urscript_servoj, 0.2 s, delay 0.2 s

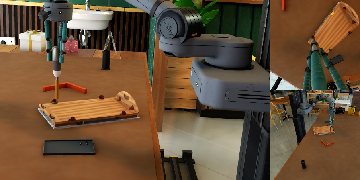R joints -11 49 58 42 -28 95 5, 613 -279 197, 2 -2 -100, -95 -32 -1, 37. Torso joints 756. Base. Camera 337 1227 528, -1 -96 -28, -100 -1 6
servoj([-0.1945, 0.8522, 1.0082, 0.7300, -0.4966, 1.6493, 0.0908])
rq_move(182)
set_torso([0.756])
set_base([0.000, 0.000, 0.0000])

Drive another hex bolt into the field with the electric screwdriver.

servoj([-0.1954, 0.8575, 1.0072, 0.7326, -0.4952, 1.6465, 0.0875])
rq_move(216)
set_base([0.000, 0.000, -0.0002])
